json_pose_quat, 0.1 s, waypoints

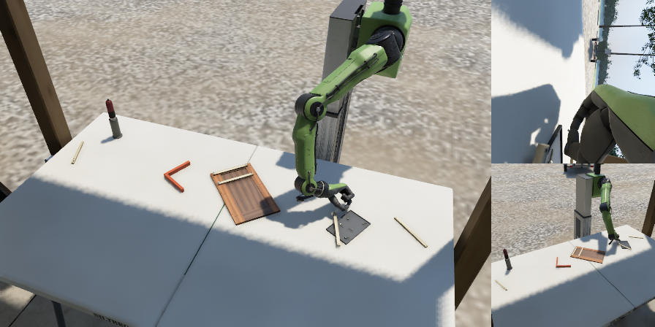R 111 -467 29, 81 -12 -58, 16 99 2, 0, tips 18 39 106, 20 51 108, 7 44 68, -10 41 60. Base. Camera 230 -1633 1197, -33 68 -65, 90 43 -1
{"arm": {"position": [0.111, -0.467, 0.029], "rotation": [0.459, 0.077, 0.884, -0.030], "gripper": 0.000, "thumb": [0.018, 0.039, 0.106], "index": [0.020, 0.051, 0.108], "middle": [0.007, 0.044, 0.068], "ring": [-0.010, 0.041, 0.060]}, "base": [0.000, 0.000, 0.000]}

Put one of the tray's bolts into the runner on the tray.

{"arm": {"position": [0.109, -0.468, 0.037], "thumb": [0.018, 0.040, 0.105], "index": [0.020, 0.049, 0.106], "middle": [0.007, 0.044, 0.069]}}
